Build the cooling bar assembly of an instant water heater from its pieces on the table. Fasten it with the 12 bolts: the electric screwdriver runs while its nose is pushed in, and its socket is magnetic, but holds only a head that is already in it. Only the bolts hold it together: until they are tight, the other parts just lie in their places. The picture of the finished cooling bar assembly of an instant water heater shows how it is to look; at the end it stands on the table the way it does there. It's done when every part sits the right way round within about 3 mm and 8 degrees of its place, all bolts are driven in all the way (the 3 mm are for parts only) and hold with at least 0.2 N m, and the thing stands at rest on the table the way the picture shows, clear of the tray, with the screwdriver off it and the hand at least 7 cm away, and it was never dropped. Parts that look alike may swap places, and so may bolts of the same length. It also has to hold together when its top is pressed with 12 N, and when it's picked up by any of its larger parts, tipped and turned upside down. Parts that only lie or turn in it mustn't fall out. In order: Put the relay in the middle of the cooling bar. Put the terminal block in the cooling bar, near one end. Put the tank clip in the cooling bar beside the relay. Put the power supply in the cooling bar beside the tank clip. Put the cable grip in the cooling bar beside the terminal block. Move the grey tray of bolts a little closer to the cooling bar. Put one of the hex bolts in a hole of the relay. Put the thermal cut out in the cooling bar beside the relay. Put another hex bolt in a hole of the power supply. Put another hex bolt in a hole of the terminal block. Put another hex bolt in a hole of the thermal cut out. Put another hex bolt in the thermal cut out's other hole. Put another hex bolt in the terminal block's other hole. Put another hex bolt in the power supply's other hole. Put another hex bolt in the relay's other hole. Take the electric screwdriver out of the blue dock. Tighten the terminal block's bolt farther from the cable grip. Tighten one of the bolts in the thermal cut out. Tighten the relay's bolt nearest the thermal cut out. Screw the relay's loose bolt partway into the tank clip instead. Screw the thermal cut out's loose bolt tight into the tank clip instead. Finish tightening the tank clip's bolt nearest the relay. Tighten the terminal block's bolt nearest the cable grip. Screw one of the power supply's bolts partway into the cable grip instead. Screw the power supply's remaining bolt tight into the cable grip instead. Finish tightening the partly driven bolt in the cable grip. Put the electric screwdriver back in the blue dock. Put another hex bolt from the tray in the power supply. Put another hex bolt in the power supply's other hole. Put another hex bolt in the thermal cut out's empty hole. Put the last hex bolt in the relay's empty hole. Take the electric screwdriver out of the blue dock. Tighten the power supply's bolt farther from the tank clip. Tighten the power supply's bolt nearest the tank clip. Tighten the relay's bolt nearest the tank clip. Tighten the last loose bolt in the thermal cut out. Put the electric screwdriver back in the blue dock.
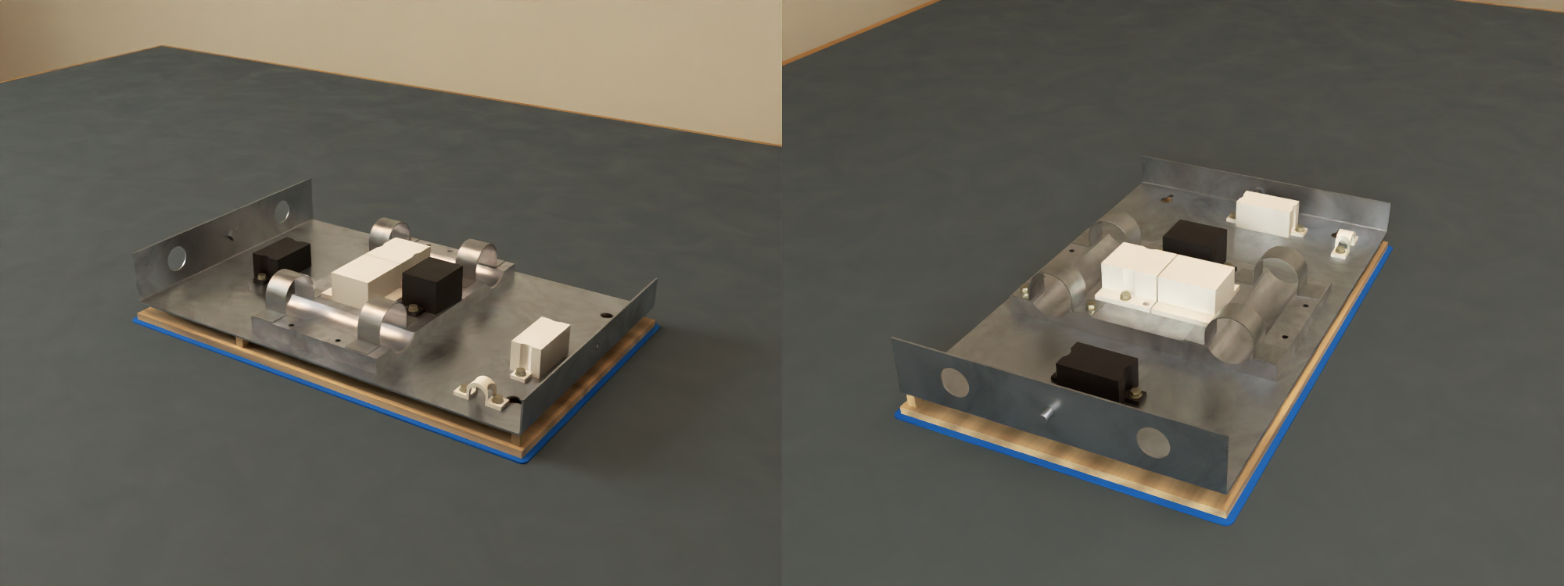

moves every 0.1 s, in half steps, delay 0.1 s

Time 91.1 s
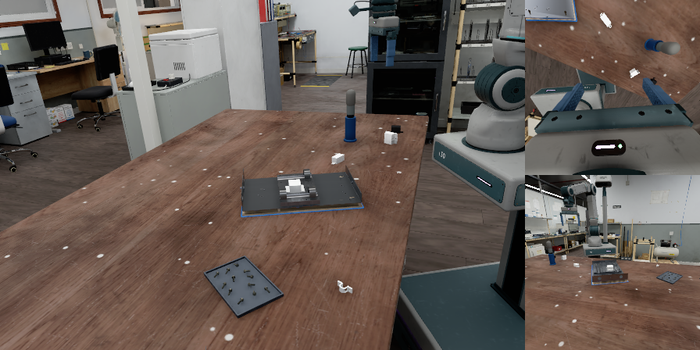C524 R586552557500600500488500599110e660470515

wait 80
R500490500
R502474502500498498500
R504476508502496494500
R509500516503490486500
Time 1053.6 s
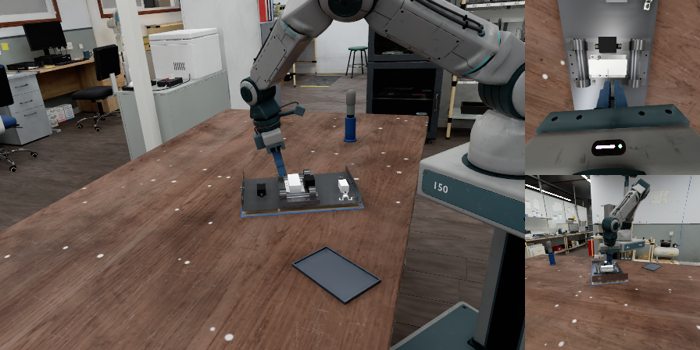C524 R504609494522598501507499400006e535500437

R501528520502508494500
R502526510
R502518504
R502510500
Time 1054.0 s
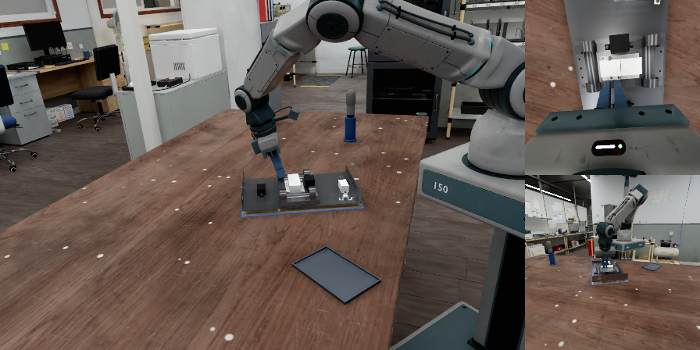C524 R504614499528596500501500400006e531508441

hold
hold
hold
hold
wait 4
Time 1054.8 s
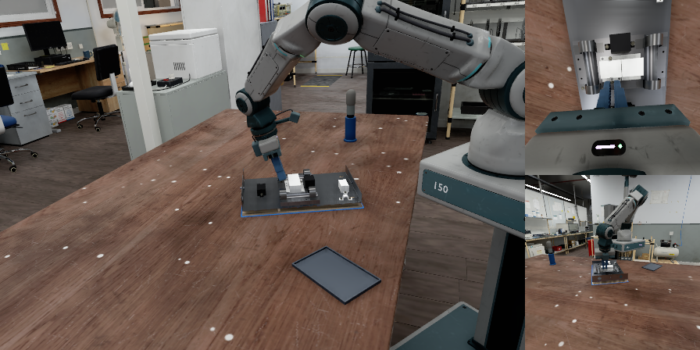C524 R504615499527596500501500400006e531509441

R502504500
R506506500
R506508500
R502506500
R500504500
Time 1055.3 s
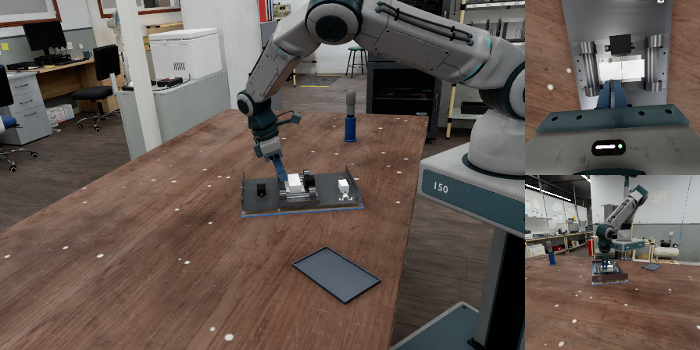C524 R505617499527596500501500400006e531509441

R500504500
hold
hold
R498500498
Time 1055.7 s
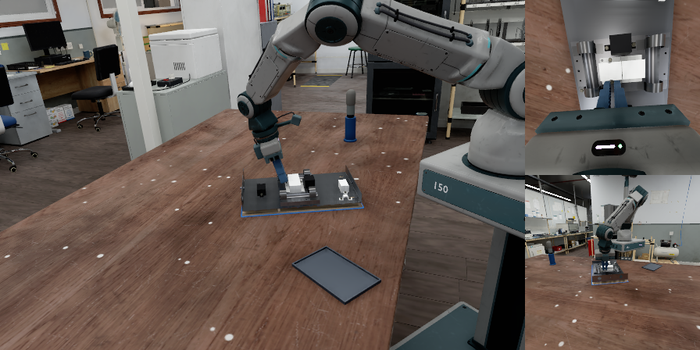C524 R505617499527596500501500400006e531509441

hold
R500502498
R502504500
R502506500
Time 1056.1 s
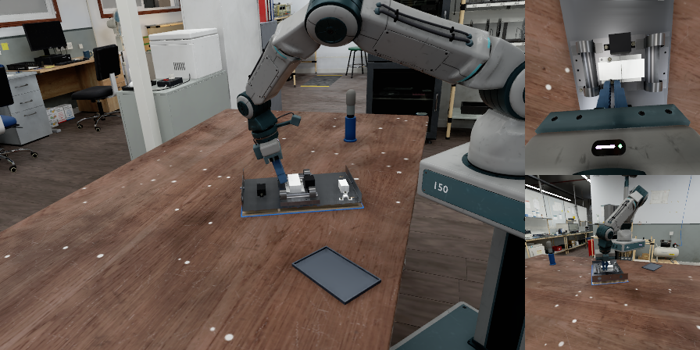C524 R505618499527596500501500400006e531509441

R502508502
R500510500
R502512500
hold
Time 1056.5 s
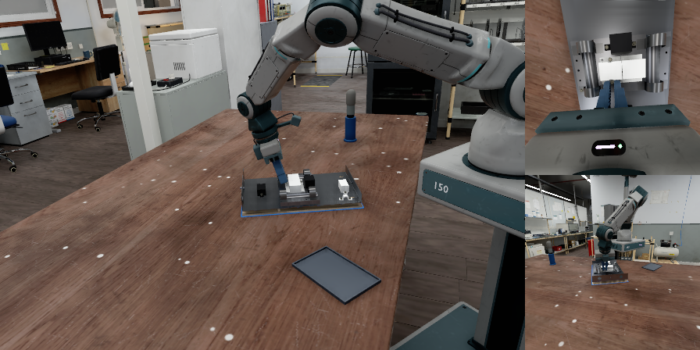C524 R505618499527596500501500400007e530510441

hold
R502508500
R502508502
R500508502
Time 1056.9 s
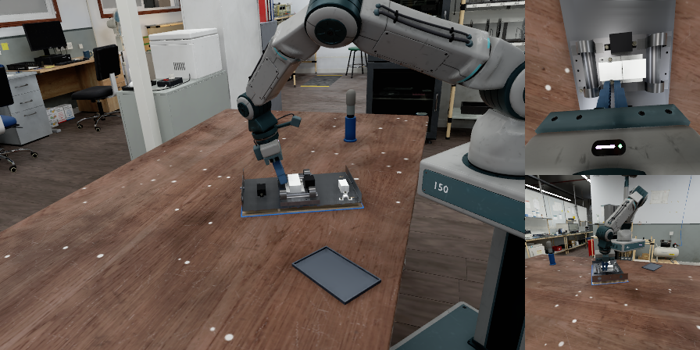C524 R505618499527596500501500400006e530510441

hold
R498506498
R498506496
R498504494
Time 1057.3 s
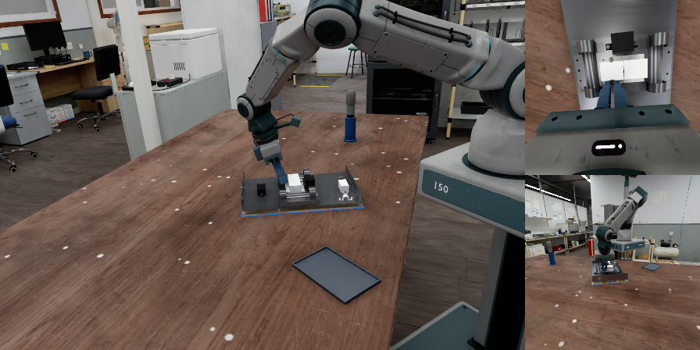C524 R505619500528596500501500400006e530511442

hold
R500504494
R502506496
R502506498
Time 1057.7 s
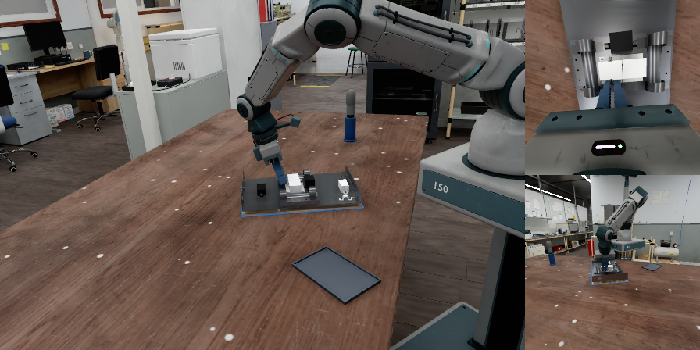C524 R505619499527596501501500400006e530510441

R502506500
hold
hold
hold
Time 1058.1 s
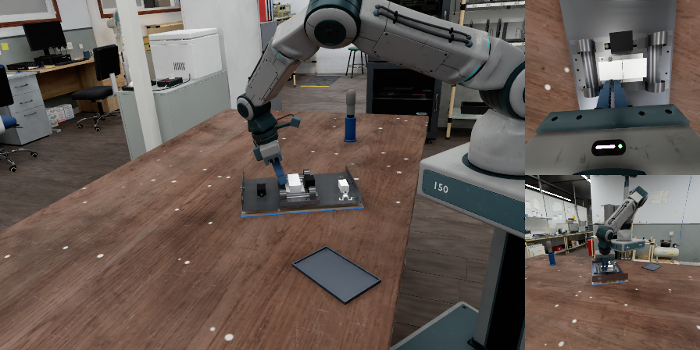C524 R505619499527596500501500400006e530510441

hold
hold
hold
R500500498
R500496498
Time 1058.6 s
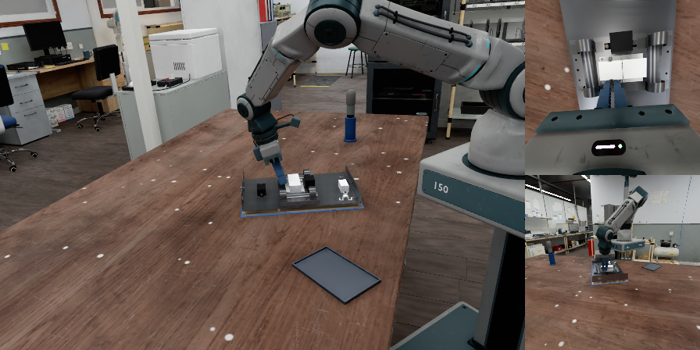C524 R505619499527596500501500400006e530510441

R500490500
R500486500
R498486500
R498488500
